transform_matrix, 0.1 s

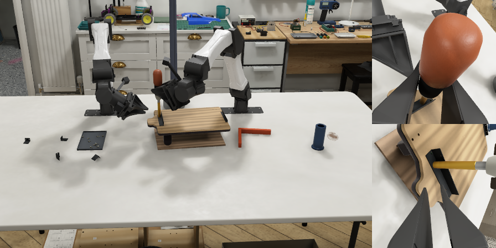R 301 -122 121, 2 82 -58, 15 57 81, 17. L 294 -75 205, -49 -74 -46, -85 53 5, 29. Camera 1876 -40 835, -90 5 -44, 5 100 0
right matrix: -0.988 0.152 0.021 0.301 0.105 0.568 0.816 -0.122 0.112 0.809 -0.577 0.121; gripper: 0.017
left matrix: -0.203 -0.848 -0.490 0.294 -0.414 0.527 -0.742 -0.075 0.887 0.052 -0.458 0.205; gripper: 0.029

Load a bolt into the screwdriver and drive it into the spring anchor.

right matrix: -0.988 0.151 0.019 0.301 0.103 0.569 0.816 -0.122 0.112 0.808 -0.578 0.121
left gripper: 0.019
